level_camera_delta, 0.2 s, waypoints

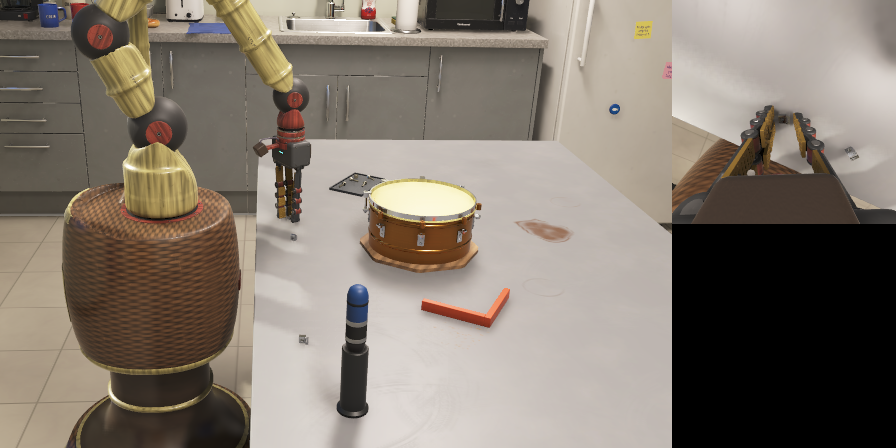R -87 674 1675, 0 100 0, 59 0 -81, 28. Base. Camera 694, 1 39 92, 100 -3 0

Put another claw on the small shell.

R502498501500501500501
